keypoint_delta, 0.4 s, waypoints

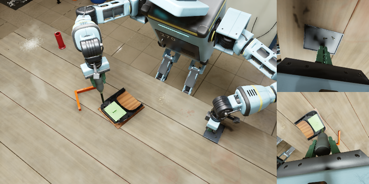R -185 813 662, 0 100 -1, -89 0 -45, 37. L 356 1041 544, 0 100 1, -52 0 -85, 2. Base. Camera 1062, -1 80 60, 100 1 0

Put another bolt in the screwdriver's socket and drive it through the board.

R510479485494497481560501515 L462444525450488471469499463 B500500500
